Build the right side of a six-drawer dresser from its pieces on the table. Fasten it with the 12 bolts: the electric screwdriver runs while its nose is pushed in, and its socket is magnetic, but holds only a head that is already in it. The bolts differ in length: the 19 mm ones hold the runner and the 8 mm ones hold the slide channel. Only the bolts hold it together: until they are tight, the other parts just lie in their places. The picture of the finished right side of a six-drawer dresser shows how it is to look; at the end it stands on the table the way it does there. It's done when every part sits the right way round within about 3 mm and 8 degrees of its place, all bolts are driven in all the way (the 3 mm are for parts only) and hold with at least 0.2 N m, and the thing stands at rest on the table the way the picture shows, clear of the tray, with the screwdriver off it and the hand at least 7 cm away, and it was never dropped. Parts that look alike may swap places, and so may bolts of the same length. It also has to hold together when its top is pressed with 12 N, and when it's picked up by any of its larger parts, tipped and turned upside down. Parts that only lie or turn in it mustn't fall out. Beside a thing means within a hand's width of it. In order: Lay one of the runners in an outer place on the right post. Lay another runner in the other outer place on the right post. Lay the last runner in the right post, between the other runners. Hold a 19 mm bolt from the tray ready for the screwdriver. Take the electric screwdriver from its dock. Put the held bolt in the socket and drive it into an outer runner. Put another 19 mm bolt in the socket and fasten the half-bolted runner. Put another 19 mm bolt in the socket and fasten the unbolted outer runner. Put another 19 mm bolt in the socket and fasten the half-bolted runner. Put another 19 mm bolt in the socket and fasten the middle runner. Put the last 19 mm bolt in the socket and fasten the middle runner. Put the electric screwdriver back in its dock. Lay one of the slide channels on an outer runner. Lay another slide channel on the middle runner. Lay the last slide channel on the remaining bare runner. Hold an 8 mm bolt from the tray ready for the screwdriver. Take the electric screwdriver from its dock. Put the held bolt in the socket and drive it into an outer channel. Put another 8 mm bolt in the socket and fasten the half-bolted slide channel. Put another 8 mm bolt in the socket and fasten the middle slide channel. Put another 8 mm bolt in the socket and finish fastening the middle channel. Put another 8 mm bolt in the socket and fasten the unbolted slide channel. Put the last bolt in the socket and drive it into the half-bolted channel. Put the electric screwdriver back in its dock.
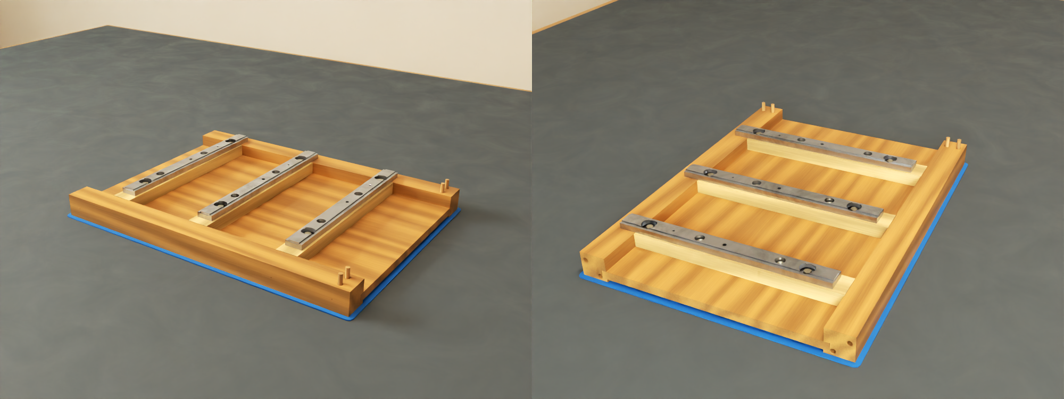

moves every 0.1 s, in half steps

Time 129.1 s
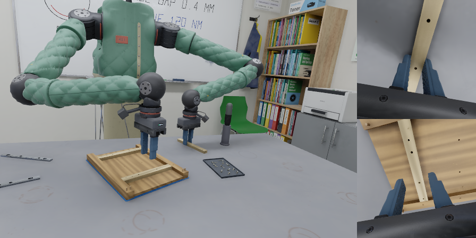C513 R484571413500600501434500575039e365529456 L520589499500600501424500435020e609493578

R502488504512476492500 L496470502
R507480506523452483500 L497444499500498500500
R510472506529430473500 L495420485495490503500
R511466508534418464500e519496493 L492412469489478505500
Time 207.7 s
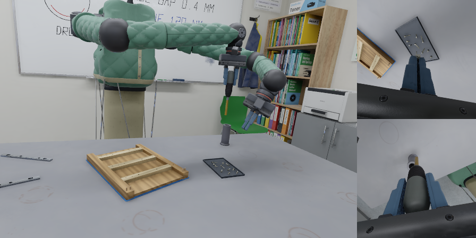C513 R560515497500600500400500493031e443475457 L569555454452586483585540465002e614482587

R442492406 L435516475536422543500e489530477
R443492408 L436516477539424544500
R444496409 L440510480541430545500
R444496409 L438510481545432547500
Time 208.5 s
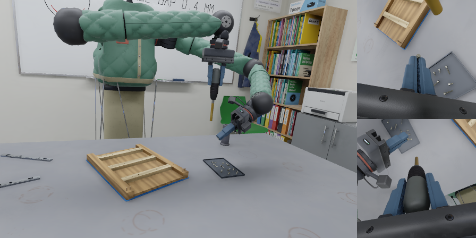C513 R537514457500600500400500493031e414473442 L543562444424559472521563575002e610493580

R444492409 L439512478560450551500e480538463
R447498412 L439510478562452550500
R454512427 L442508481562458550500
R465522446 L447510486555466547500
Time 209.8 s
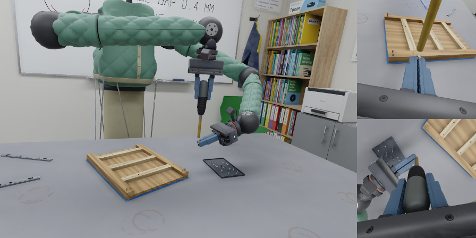C513 R525525437500600500400500493031e399477438 L526566438412535466464499593002e604505573

hold
hold
hold
L496496502
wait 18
R499498503
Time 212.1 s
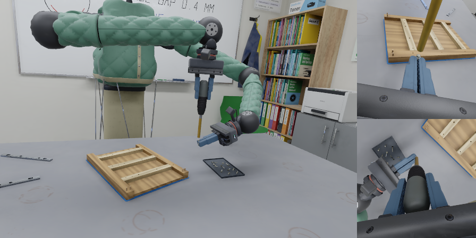C513 R525525437500600500400500493031e399477438 L526566438412535466464499593002e604505573

R499504503
R499512503
R497510504
R497504504
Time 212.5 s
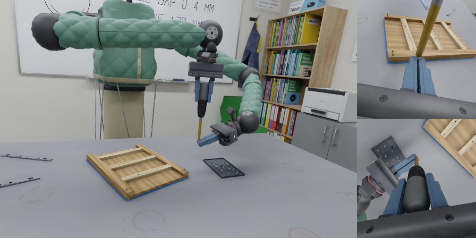C513 R526528437500600500400500493031e399478438 L526567438412535466464499593002e604505573

hold
R496498502
R496498500
R497496499
hold
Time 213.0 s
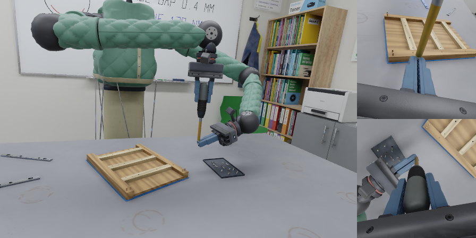C513 R526528437500600500400500493031e399478438 L526567438413535466464499593002e604505573

R496498502500500500500
hold
hold
hold
hold
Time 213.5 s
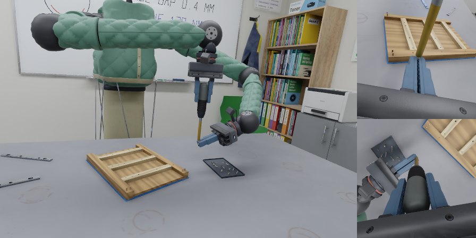C513 R526528437500600500400500493031e399478438 L526567438413535466464499593002e604505573

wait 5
R497496504
hold
hold
R498498501
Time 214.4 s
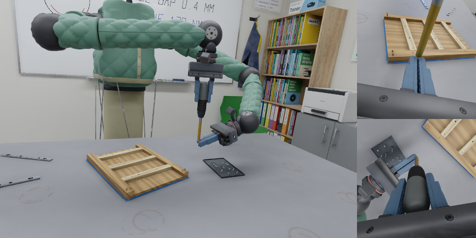C513 R526528437500600500400500493031e399478438 L526567438413535466464499593002e604505573

hold
R496496500
R494496501
R495498503
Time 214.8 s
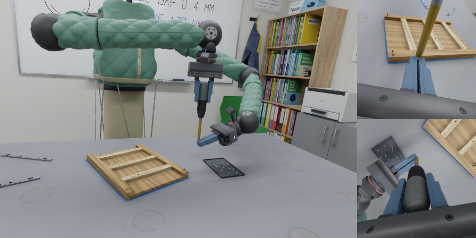C513 R525528437501600501400501493031e398478438 L526567438413535466464499593002e604505573

hold
R499496503
hold
R496498502
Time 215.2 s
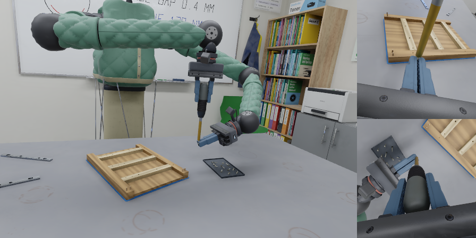C513 R526528437500600500400500493031e399478438 L526567438413535466464499593002e604505573

hold
hold
R496496502 L498494501
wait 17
R495496503
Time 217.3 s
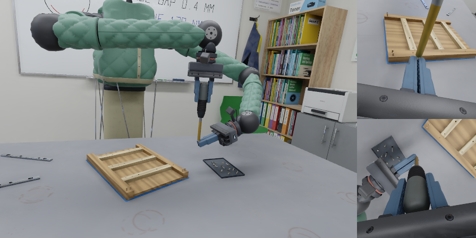C513 R525528437501600500400501493031e398478438 L526567438413535466464499593002e604505573

hold
R496498500
hold
hold
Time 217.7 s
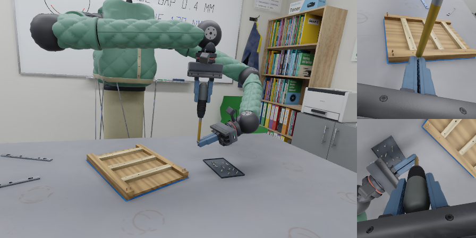C513 R525528437501600501400501493031e398479438 L526567438413535466464499593002e604505573

R497496504
hold
hold
hold
hold
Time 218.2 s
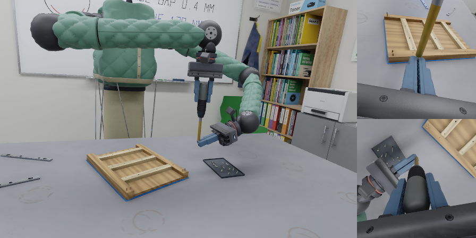C513 R525528437501600500400501493031e398478438 L526567438412535466464499593002e604505573

Re514494502
hold
hold
hold
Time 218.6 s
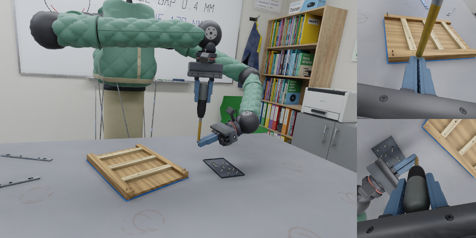C513 R525528437501600500400501493031e398477438 L526567438413535466464499593002e604505573

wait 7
R495498503
R494498501
hold
R496496502
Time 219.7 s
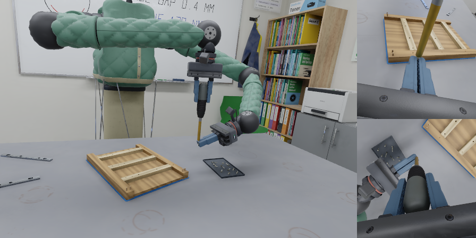C513 R525528437501600501400501493031e398477438 L526567438413535466464499593002e604505573

hold
hold
R496498502
R494498501
hold
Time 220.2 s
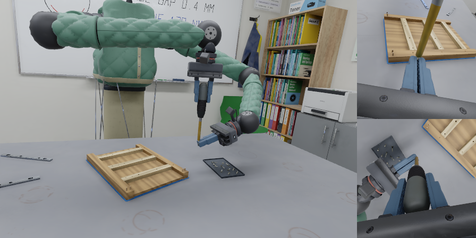C513 R525528437501600500400501493031e398477438 L526567438413535466464499593002e604505573

R496496502
hold
hold
hold
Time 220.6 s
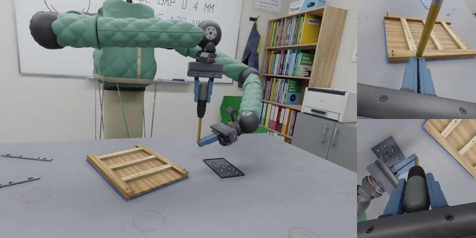C513 R525528437501600500400501493031e398477438 L526567438412535466464499593002e604505573

hold
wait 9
R495498503
hold
hold
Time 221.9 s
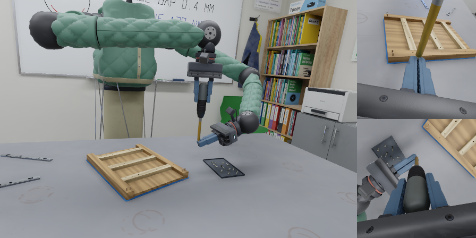C513 R525528437501600500400501493031e398477438 L526567438413535466464499593002e604505573

hold
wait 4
R494496501
R496496500
hold
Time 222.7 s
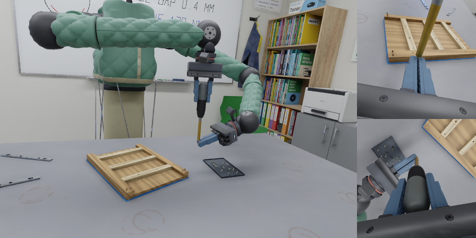C513 R525528437501600501400501493031e397477438 L526567438413535466464499593002e604505573

R496498502
hold
R495498503
hold
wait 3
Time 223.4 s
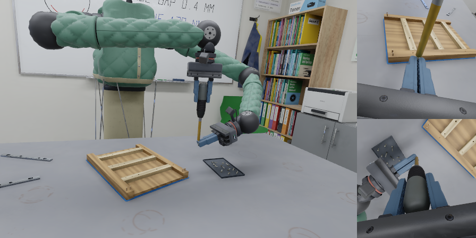C513 R525528437501600500400501493031e397477438 L526567438413535466464499593002e604505573

hold
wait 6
R496498502499488503500
R496498502499466503500
R496496502499448503500
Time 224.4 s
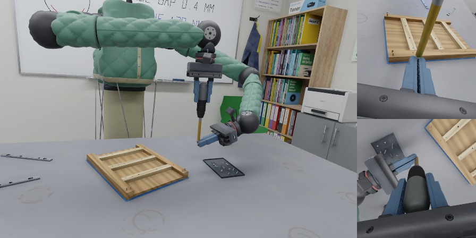C513 R525528437501600500403501477031e398477438 L526567438413535466464499593002e604505573

R496496502499444503500
R496496502499444503500
R496498502499442503500
R496496502500444504500
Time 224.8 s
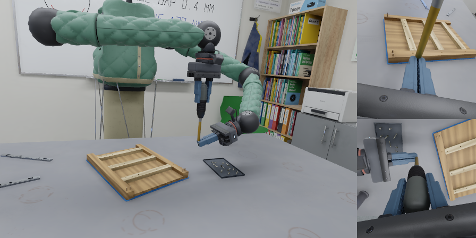C513 R525528437501600500421501439031e398475437 L526566438412535466464499593002e604505573

R496496502500442504500
R496496502499442503500
R497496504498444501500
R496496502501456502500
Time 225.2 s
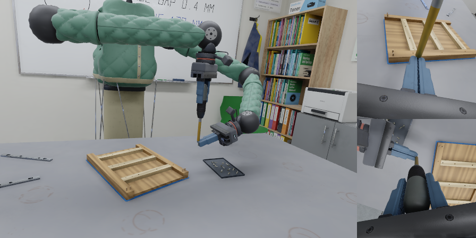C513 R526528437500600500452500413031e398473437 L526566438412535466464499593001e604505573

R496496502501478502500
hold
hold
R496494502500500500500
hold
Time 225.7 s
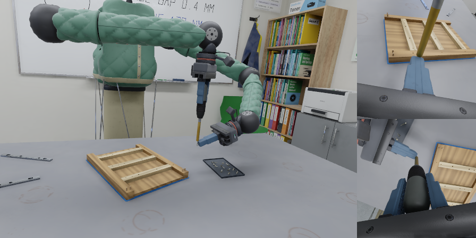C513 R525528437499600500457500410031e399472437 L526566438412535466464499593000e604505573

hold
hold
hold
hold
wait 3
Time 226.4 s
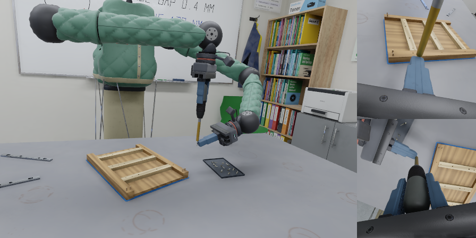C513 R525528437499600500457500410031e399472437 L526566438412535466464499593000e604505573

hold
hold
hold
hold
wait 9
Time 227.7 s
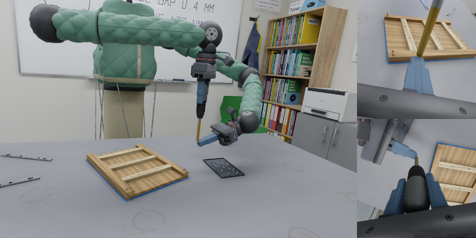C513 R525528437499600500457500410031e399472437 L526566438412535466464499593000e604505573

hold
hold
hold
hold
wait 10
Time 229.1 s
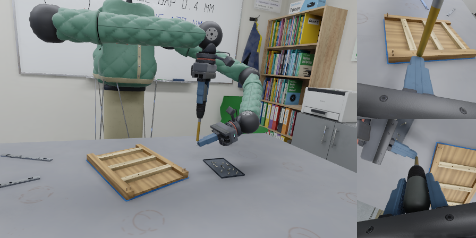C513 R525528437499600500457500410031e399472437 L526566438412535466464499593000e604505573

hold
hold
hold
hold
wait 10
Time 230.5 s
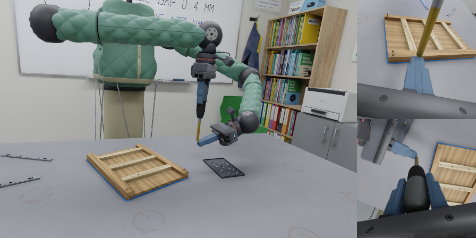C513 R525528437499600500457500410031e399472437 L526566438412535466464499593000e604505573

hold
hold
hold
hold
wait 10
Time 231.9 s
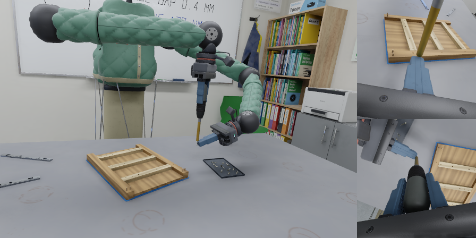C513 R525528437499600500457500410031e399472437 L526566438412535466464499593000e604505573

hold
hold
hold
hold
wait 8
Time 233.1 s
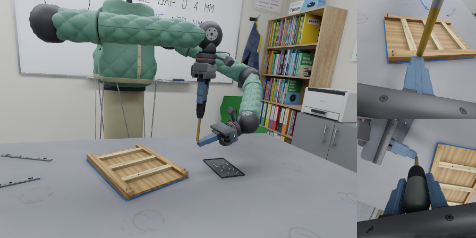C513 R525528437499600500457500410031e399472437 L526566438412535466464499593000e604505573

hold
hold
hold
hold
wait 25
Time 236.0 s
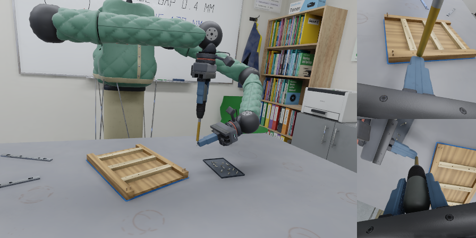C513 R525528437499600500457500410031e399472437 L526566438412535466464499593000e604505573

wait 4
L498496501500500500514
L498496501500500500509
hold
hold
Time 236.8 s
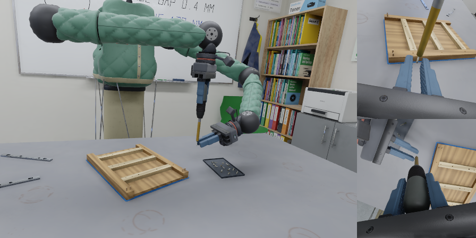C513 R525528437499600500457500410031e399472437 L526566438412535466464499593011e604505573

hold
hold
L502494504
L522488509499500498500
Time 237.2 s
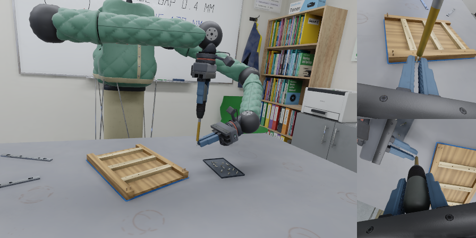C513 R525528437499600500457500410031e399472437 L527566438412535466464499593008e604505573

R492496502 L543486515495504489500
R471498500 L542496513483514464500
R445500502 L530506508472524440500
R421504511 L525512501469532431500e509446463
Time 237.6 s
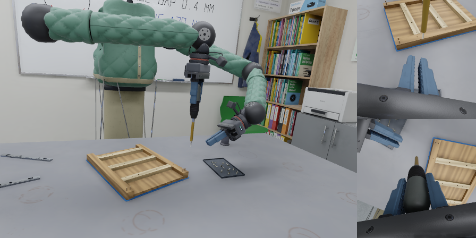C513 R518529437499600500457500410031e393473436 L536567440422555470479522595008e607498575

R409508523 L527514501472538431500
R405512529 L529514500474542432500
R406512531500500500500 L531516501479548432500
R406512531 L531514501485552432500e490460438
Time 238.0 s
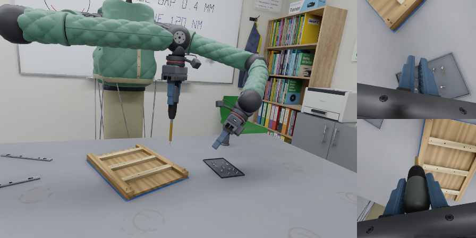C513 R498532443499600500457499410031e374475434 L542571440448583479526539589008e608487568

R406510531 L531514501491554434500
R406510531502500499500 L529514501496558436500
R405510529 L529514501502562439500e476470425
R403512529 L525510501508562443500
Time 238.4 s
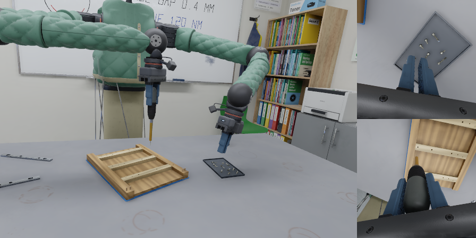C513 R478535449500600500457500410031e355477435 L549574440484598492574518565008e606479557

R405512528500500500500 L523512502511554448500
R414512528 L514526502508532470500
R423514525 L507534501504514489500
R449522518500500500500 L504524505
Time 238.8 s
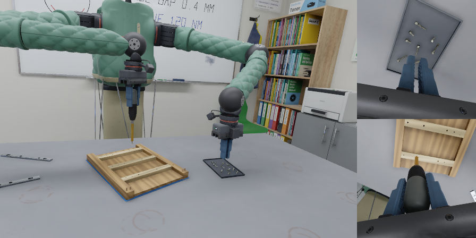C513 R461539454500600500457500410031e338479438 L552580440501600498587500549008e603477548

R476526509 L501506502
R490516502
hold
R496496502
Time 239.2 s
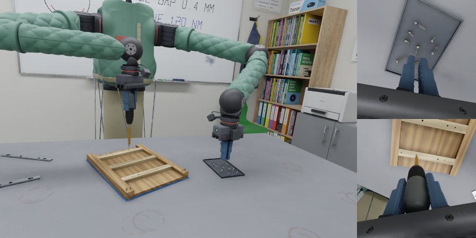C513 R459543454500600500457500410031e334481440 L553580440501600498587500549008e603478548

hold
hold
hold
hold
hold
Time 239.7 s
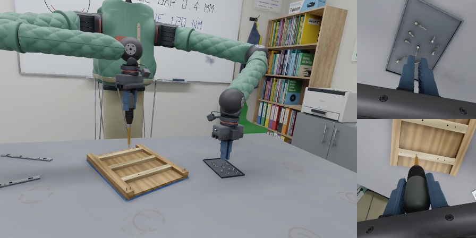C513 R459543455500600500457500410031e334481440 L553580440501600498587501549008e602478548

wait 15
R498496501
R500498500
R500500500
R498504501
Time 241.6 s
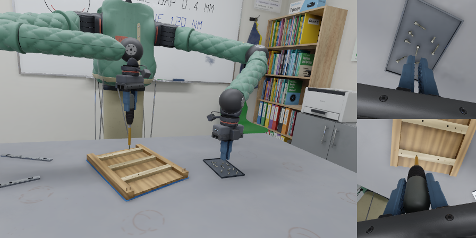C513 R460543454500600500457500410031e334481440 L553580440501600498587501549008e603478548

R496506502
R496506502
R498504501
R499502503
